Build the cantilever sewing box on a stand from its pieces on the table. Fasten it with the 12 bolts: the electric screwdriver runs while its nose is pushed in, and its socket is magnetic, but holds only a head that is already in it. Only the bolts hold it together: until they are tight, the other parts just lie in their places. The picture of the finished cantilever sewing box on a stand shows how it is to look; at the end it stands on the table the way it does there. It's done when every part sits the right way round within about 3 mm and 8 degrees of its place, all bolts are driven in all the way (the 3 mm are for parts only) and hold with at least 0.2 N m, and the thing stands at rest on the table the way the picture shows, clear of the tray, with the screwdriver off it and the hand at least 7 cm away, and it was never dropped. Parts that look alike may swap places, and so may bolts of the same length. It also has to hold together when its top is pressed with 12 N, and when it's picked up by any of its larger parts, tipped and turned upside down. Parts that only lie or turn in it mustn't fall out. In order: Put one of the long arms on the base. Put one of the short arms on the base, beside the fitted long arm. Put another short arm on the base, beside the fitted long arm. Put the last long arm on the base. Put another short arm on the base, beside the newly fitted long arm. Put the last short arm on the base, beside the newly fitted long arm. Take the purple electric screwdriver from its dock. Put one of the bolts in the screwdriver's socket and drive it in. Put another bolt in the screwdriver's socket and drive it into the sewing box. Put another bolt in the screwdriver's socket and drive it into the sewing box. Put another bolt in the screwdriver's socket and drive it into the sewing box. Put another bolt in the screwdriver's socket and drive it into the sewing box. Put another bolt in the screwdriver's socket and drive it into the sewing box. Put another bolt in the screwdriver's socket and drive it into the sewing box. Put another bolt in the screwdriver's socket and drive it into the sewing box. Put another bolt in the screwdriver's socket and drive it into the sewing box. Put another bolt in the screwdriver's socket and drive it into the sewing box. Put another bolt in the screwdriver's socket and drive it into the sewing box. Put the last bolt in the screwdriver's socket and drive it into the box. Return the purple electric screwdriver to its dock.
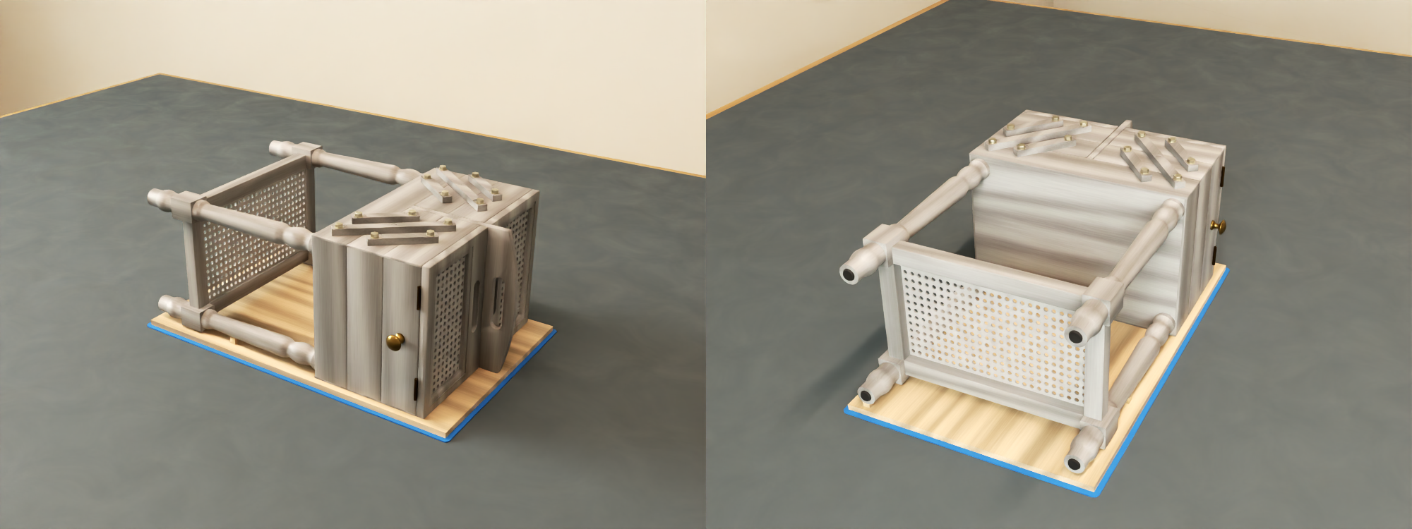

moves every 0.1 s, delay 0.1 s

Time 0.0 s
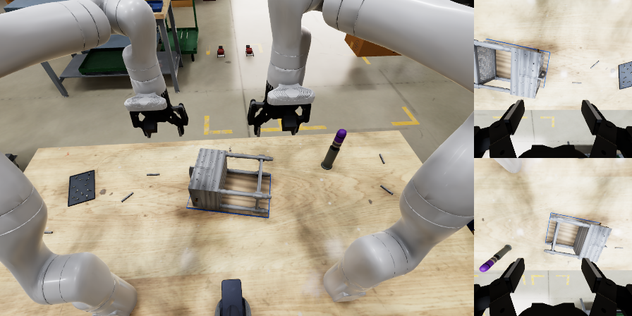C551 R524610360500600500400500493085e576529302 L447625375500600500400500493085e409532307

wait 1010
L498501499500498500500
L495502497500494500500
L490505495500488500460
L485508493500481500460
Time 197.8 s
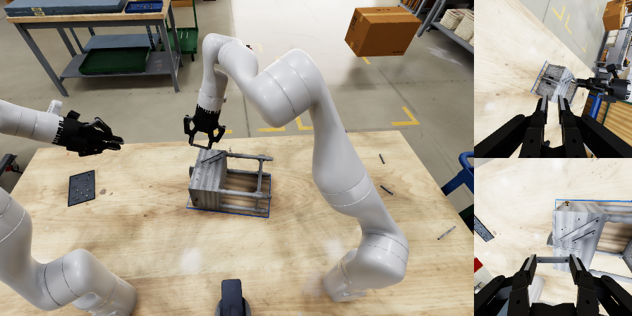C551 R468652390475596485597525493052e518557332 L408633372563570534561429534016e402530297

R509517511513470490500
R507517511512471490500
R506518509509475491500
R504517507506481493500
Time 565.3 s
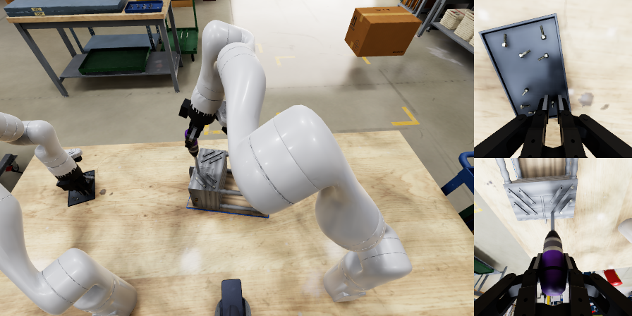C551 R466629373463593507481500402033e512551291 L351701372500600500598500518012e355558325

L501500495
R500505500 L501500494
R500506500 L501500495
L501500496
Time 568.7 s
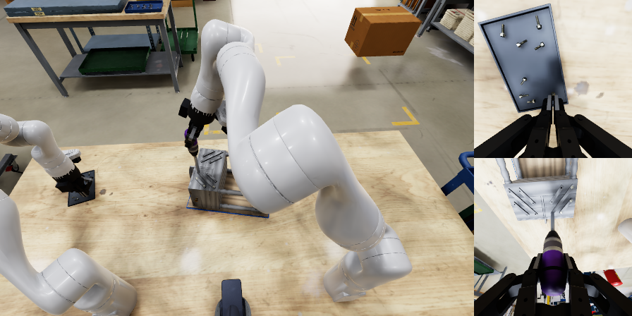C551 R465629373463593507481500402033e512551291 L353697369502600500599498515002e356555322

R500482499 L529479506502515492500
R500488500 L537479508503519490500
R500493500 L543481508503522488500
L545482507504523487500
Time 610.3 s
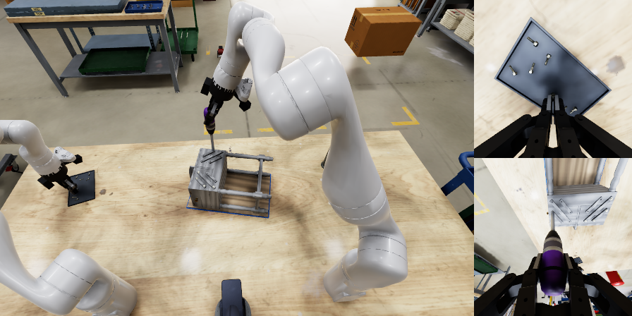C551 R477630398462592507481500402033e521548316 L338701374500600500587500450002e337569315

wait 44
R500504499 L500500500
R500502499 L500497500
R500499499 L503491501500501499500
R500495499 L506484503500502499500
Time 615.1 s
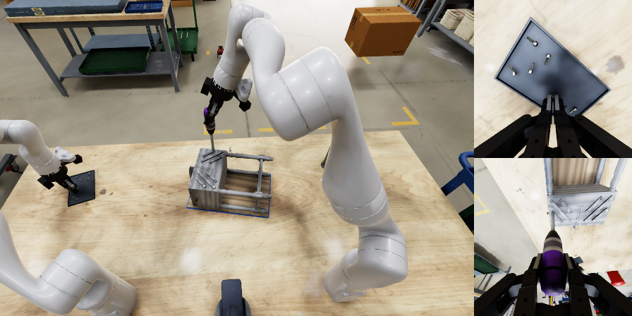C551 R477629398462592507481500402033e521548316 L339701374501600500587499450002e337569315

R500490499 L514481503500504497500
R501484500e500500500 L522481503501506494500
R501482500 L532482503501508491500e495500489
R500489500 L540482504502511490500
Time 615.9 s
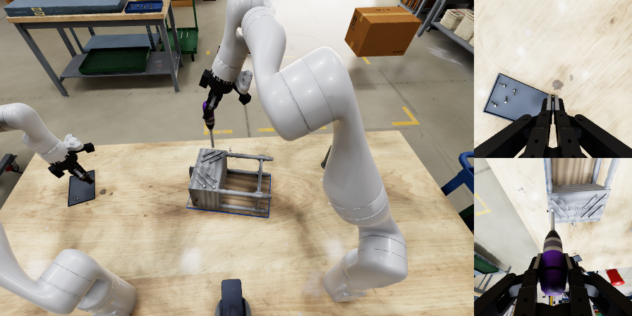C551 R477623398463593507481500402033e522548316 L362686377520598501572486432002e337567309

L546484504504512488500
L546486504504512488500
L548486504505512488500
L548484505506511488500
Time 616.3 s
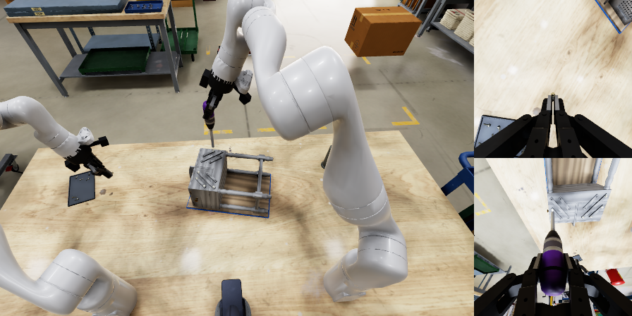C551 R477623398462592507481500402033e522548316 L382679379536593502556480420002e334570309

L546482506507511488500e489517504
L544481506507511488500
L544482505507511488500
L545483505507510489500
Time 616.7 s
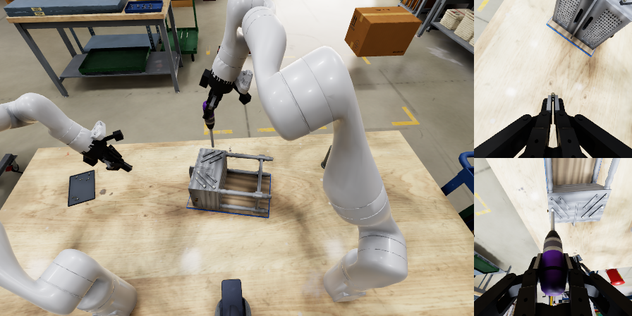C551 R477623398462592507481500402033e522548316 L402672381552586503538480410002e330576311

L546484505508510489500
L548483507509510488500
L547483507509509488500e493525517
L547483506509508489500
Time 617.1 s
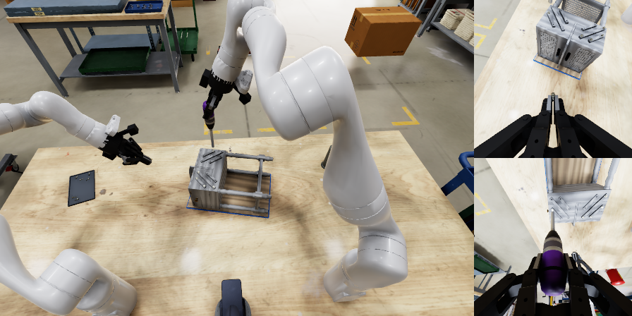C551 R477623398462592507481500402033e522548316 L422665384565576504521486403002e328583317

L542484504509507490500
L535486504508506491500
L525490503505504493500
L517495501503503496500
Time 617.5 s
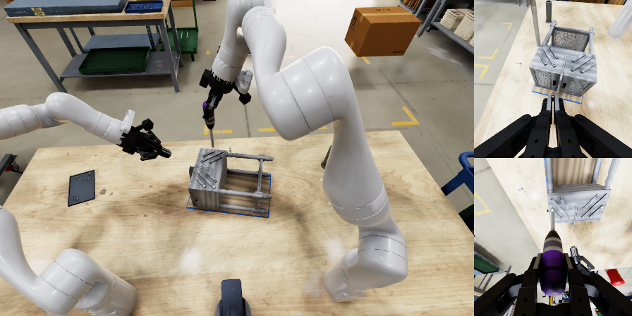C551 R477623398462592507481500402033e522548316 L439658386576565505509497400002e327591324

L508498501502501498500
hold
hold
hold
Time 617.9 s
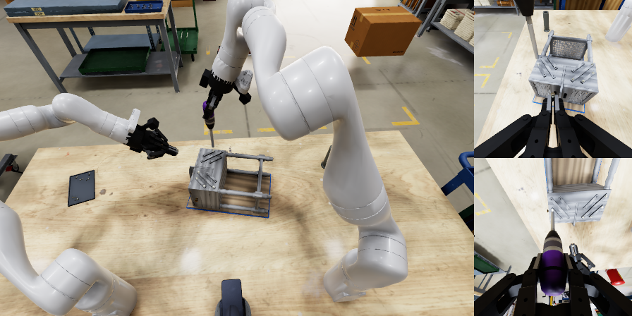C551 R477623398462592507481500402033e522548316 L444657386578562505506499400002e327594327

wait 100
R500498499
R498496497500501503500
R496492494499502508500
R493487490499504514500
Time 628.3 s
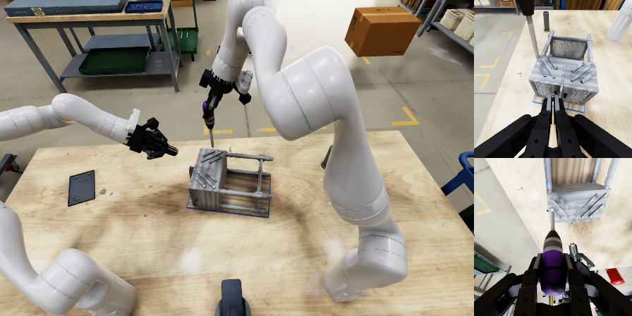C551 R477623398461592507481499402033e522547315 L444657386578562505507499400002e327594326

R490483486498505519500
R487481481497505523500
R488484481497505523500
R489490485498504519500
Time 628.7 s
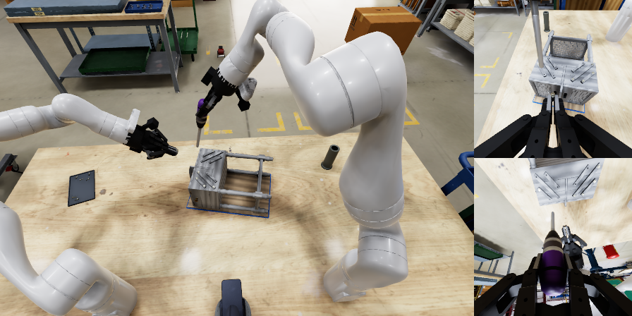C551 R473617392439579508476491403033e533540310 L444657386578562505507499400002e327594326

R491496489498502513500
R494500493499501507500
R497502498
R498503499
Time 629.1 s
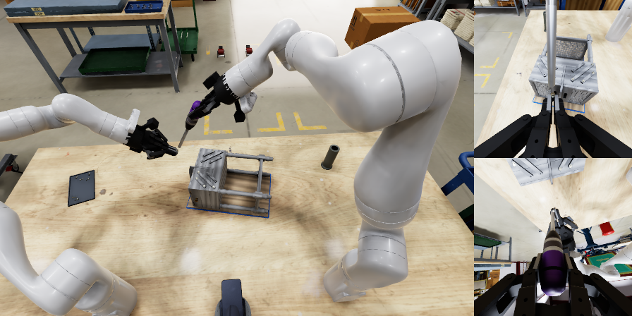C551 R469615387425565509474483405033e540537307 L444657386578562505507499400002e327594326

hold
L500499500
hold
hold
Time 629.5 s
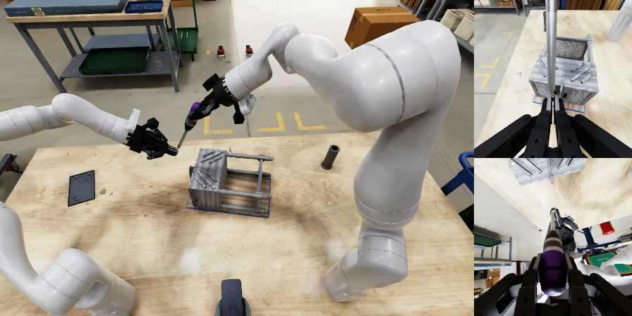C551 R468616387425565509474483405033e540537307 L444657386578562505507499400002e327594326

hold
R499499500500500501500
hold
hold
R501500500
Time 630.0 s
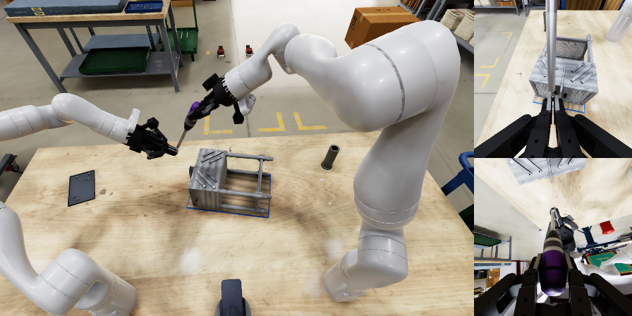C551 R468616387424565509474483405033e540537307 L444656386578562505507499400002e327594326

hold
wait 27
R500501499
R499504497
R498505497
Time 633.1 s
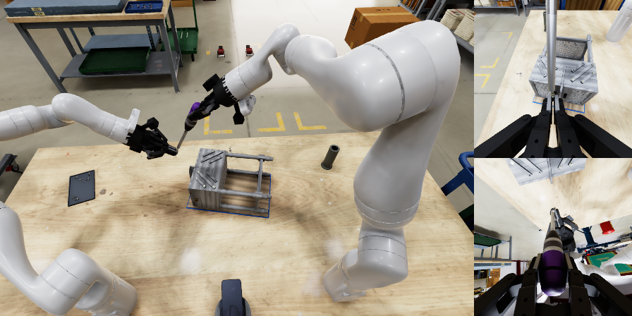C551 R468616387424565509474483405033e540537307 L444656386578562505507499400002e327594326

R498505498
R499504499e494502500
R498503500
hold
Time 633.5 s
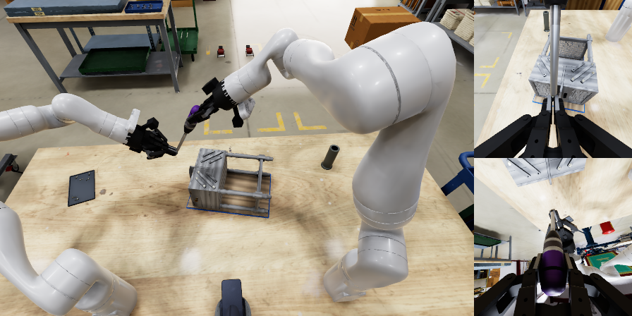C551 R468618386424564509474483405033e539537307 L444657386578562505507499400002e327594326

hold
R499501499
hold
hold
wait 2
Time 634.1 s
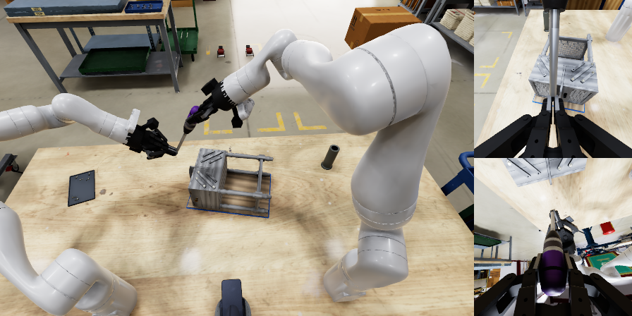C551 R467618386424565509474484405033e538537307 L444657386578562505506499400002e327594326

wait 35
L501500500500500499506
hold
hold
L500499500
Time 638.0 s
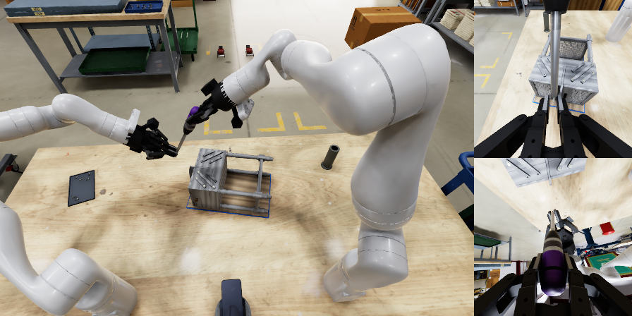C551 R467619386425565509474483405033e538538307 L444657386578562505506499400012e327594326

hold
hold
L499499500
L497498500
L493495499
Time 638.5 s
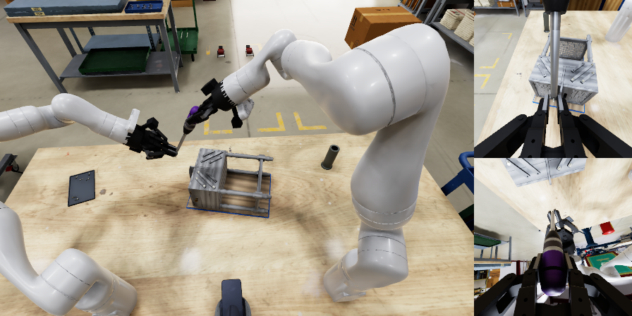C551 R467619386424565509474483405033e538538307 L444656386579562505506499400012e327594326

L488493499499499501500
R501498500 L482494498496496502500
R503496501500500499500 L477496497491493502500
R503494503500499497500 L472501496485488504500
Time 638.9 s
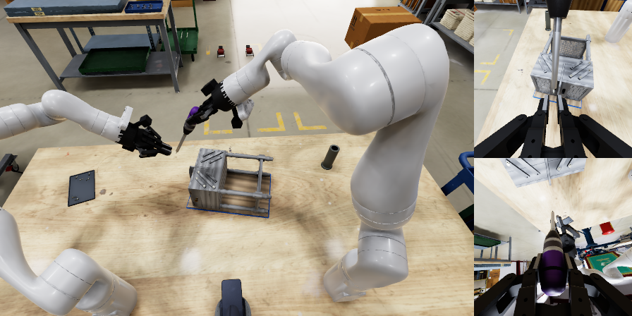C551 R467619386424565509474483405033e538538307 L438654385577563505510495401012e326592322

R502495505501498493500 L467508496480483506500
R502500507502497487500 L466512494477479506500e509472483
R500503508503496481500 L465514494475475507500
R500506509503496478500 L465514493475474508500
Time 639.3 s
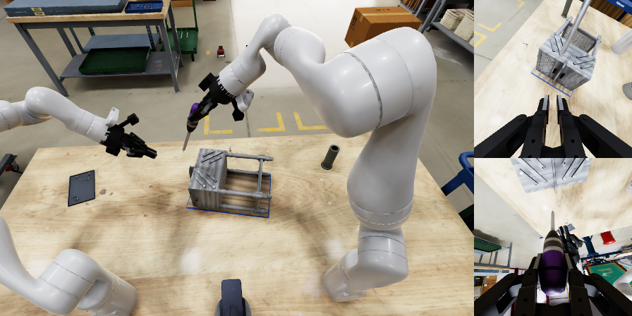C551 R468618388434575508476488404033e536539307 L424657383571571505537469413012e328582315

R500510510503496478500 L464514494476473508500
R500513509502496482500 L464514494477472508500
R499513506501496487500 L464514494477472509500e521474495
R500510504501498493500 L464515494478471509500
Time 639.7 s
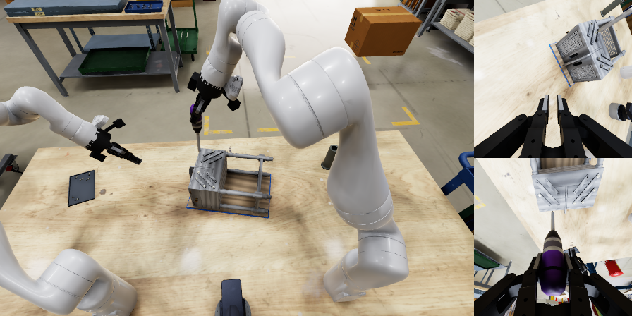C551 R468622392458591507479498402033e523546310 L409663380560580505571450451012e336568309

R500507501 L463515494480470509500
R499504500 L464514493482470509500
L465513492483469509500
L465514492483469509500
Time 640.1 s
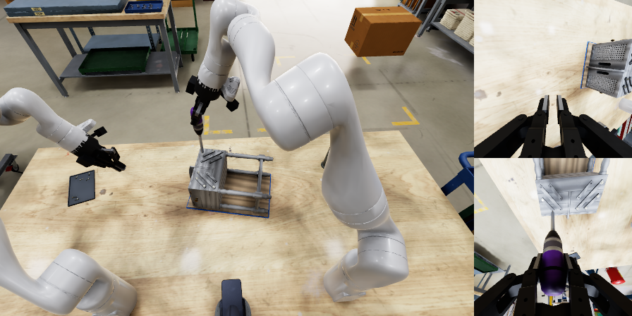C551 R468625393462592507480500402033e520548312 L393669377548588504588452502012e345558308

L465514494485469509500
L466514495486469508500
L467513495488469508500
L468513495489470509500
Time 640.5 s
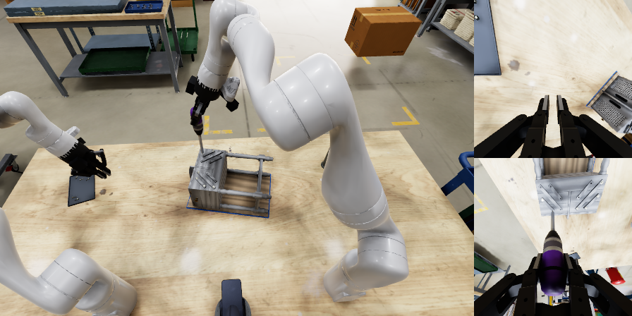C551 R468625393462592507480500402033e520548311 L379675374536593503580468551012e353552310

L469511495490470509500e515493508
L470512495491470509500
L469512494492470509500
L470513494493470508500
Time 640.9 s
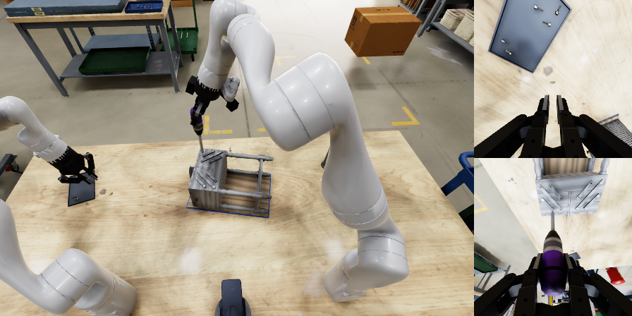C551 R468625393462592507480500402033e520548311 L366680372523597502551486585012e359550314

L469513494494470508500
L469513494495470509500
L470513495496470509500e518499519
L472515495497472508500
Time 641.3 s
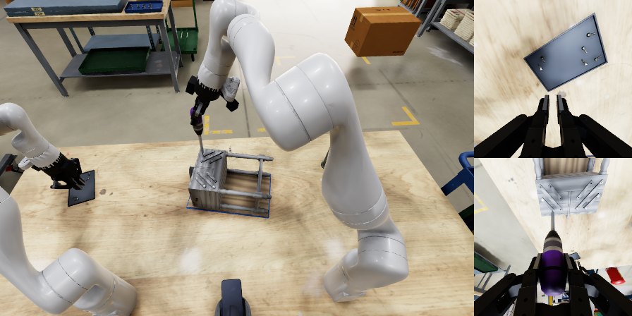C551 R468625393462592507480500402033e520548311 L353686370510599501509498600012e364549319

L476516496498476507500
L483516496498482506500
L491513498499489504500
L497510499500495502500
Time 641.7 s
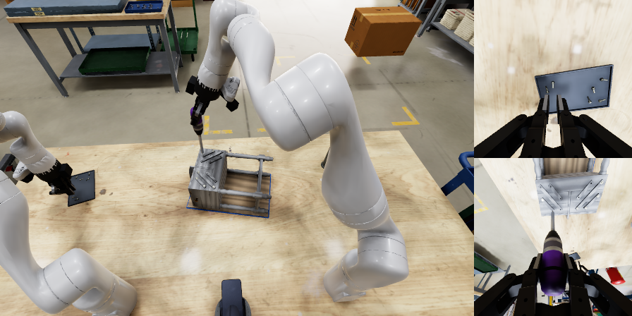C551 R468625393462592507481500402033e520548311 L344692368501600500477500597012e368551327

L499507499
hold
R500499500500500499500
hold
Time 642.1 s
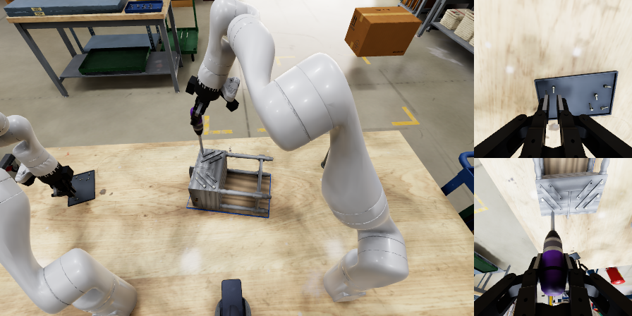C551 R468625393462592507480500402033e520548312 L343695368500600501475500597012e368552329

hold
hold
hold
hold
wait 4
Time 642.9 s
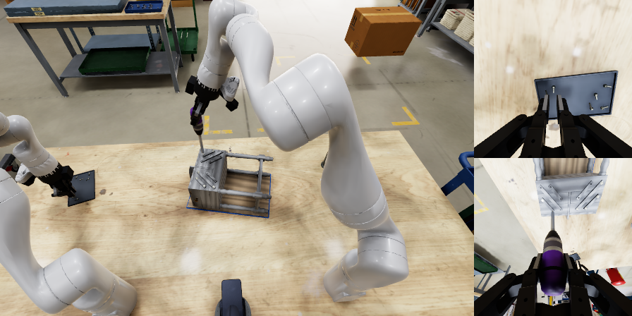C551 R468625393463593507481500402033e520548312 L343695368500600501475500597012e368552329

hold
hold
hold
hold
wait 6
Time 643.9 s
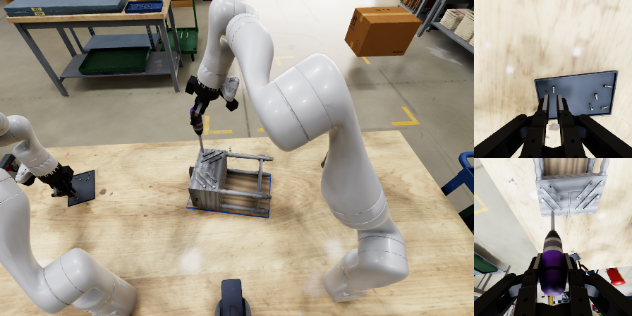C551 R468625393463593507481500402033e520548312 L343695368500600501475500597012e368552329

hold
hold
hold
hold
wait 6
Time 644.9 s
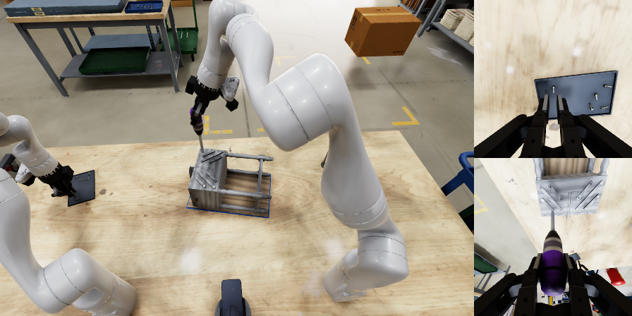C551 R468625393463593507481500402033e520548312 L343695368500600501475500597012e368552329

hold
hold
hold
hold
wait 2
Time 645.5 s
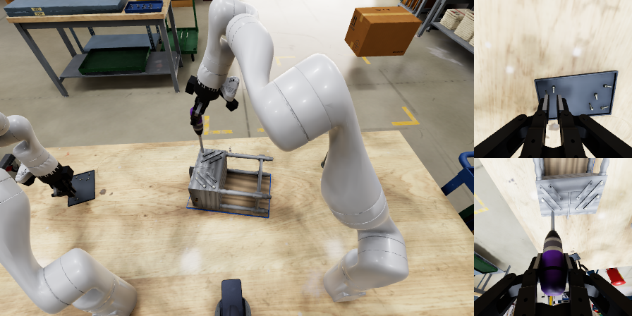C551 R468625393463593507481500402033e520548312 L343695368500600501475500597012e368552329

hold
hold
hold
hold
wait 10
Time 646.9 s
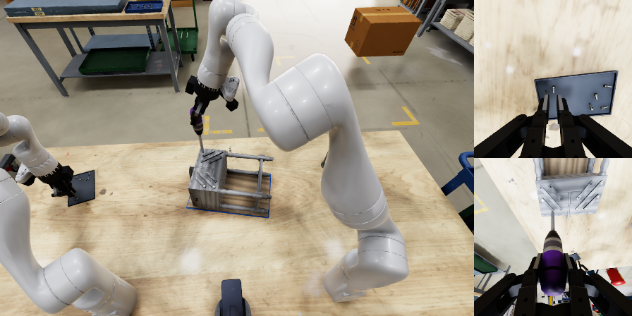C551 R468625393463593507481500402033e520548312 L343695368500600501475500597012e368552329

hold
hold
hold
hold
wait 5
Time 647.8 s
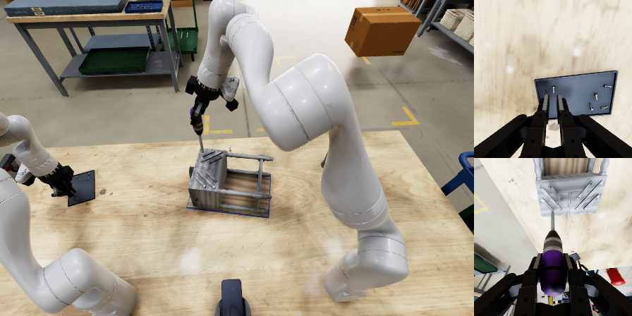C551 R468625393463593507481500402033e520548312 L343695368500600501475500597012e368552329

hold
hold
hold
hold
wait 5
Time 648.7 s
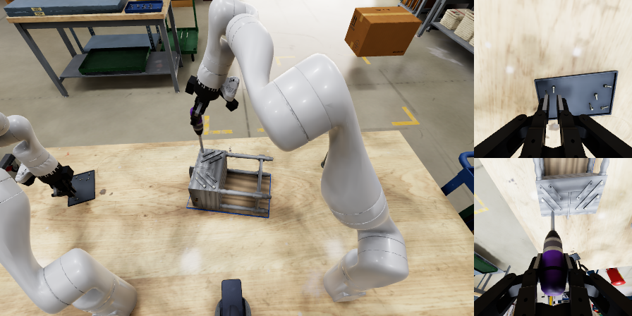C551 R468625393463593507481500402033e520548312 L343695368500600501475500597012e368552329

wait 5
R500500500 L499501500
R501501500 L497502500
R501503500 L495504499
R500503501 L493505499
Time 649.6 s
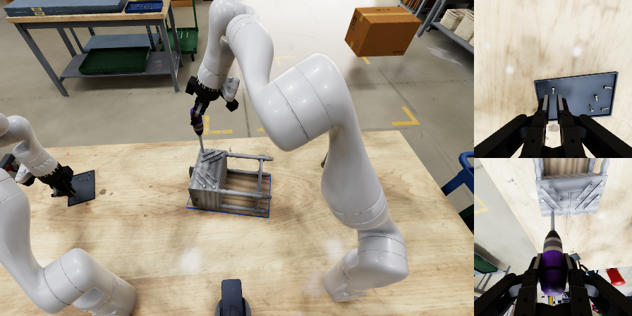C551 R468625393463593507480500402033e520548312 L343695368500600500475500597012e368552329

R499503500 L492506499500501500500
R500504500 L492506499
L495506499
L498506499
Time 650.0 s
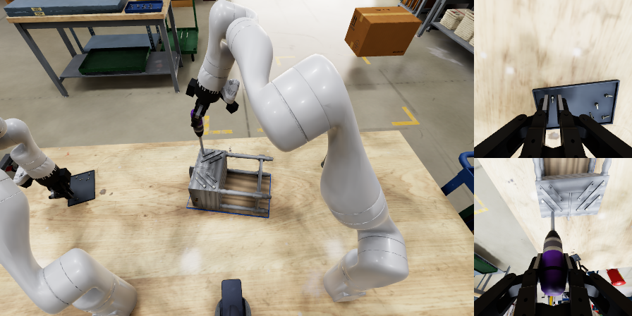C551 R468627393463593507480500402033e519549312 L339698367500600500476500597012e365554329

R500499500 L499504499
L499503500
L500503501500502500500
L500502501500504500500
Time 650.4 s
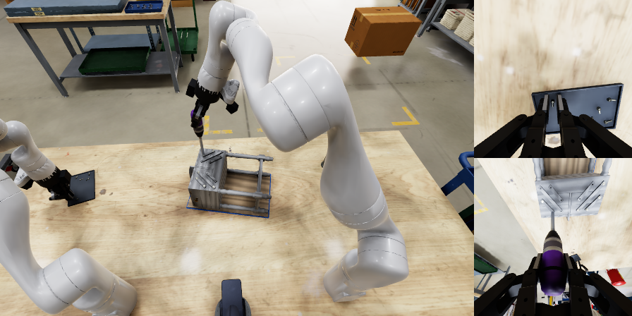C551 R468627393463593507481500402033e519549312 L339700367500600500476500597012e364555330

L500501502500510500500
L499500504500516500500
L500500505500520500500
L500500505500521500500
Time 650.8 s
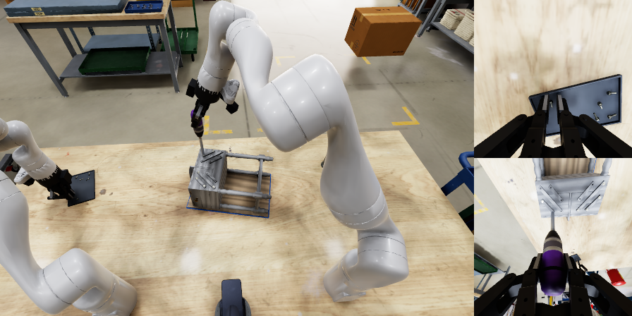C551 R468627393463593507481500402033e519549312 L339700368501600500493500600012e362556330

L501500504500522500500
L501500504500522500500
L501500504500521500500
L501500505500521500500
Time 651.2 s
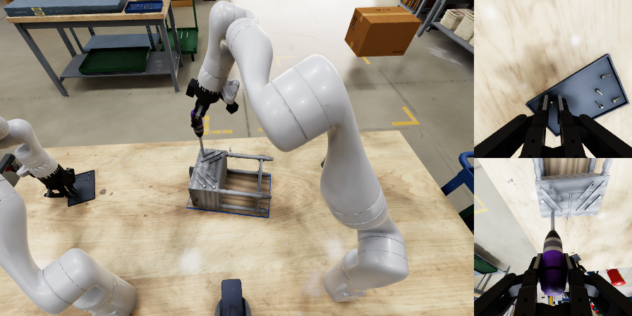C551 R468627393463592507481500402033e519549312 L339700370501600500525500597012e360557329

L502500505500522500500e491503495
L502501505500522500500
L502501504500520500500
L503500505501518500500
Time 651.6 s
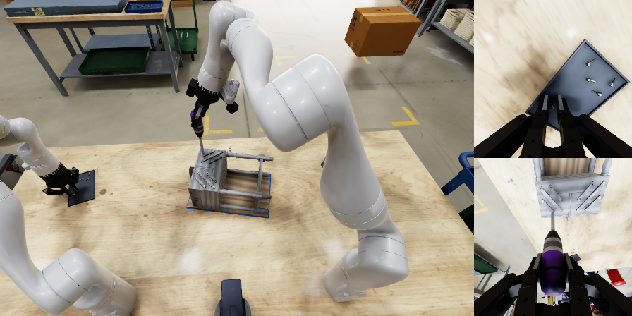C551 R468627393463592507481500402033e519549312 L339700372500600500555500584012e356558327

L501500503501512500500
L500502501500506500500
L500503500
L500503500
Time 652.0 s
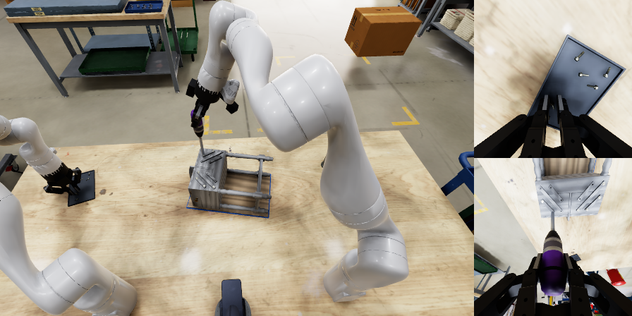C551 R468627393463592507481500402033e519549312 L340701373500600500567500574012e355559327

hold
hold
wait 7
L501501499500500500494
R500500500
